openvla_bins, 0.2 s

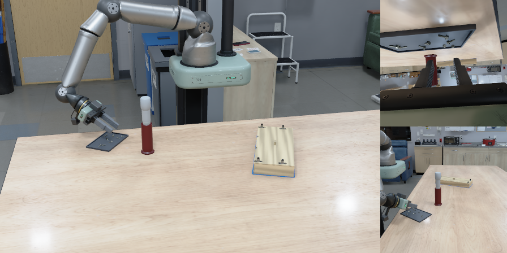R -290 4 1835, 81 58 -9, 36 -37 86, 36. Base. Camera 771, 0 -92 -39

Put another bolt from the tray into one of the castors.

129 128 129 122 154 127 83 128 128 128
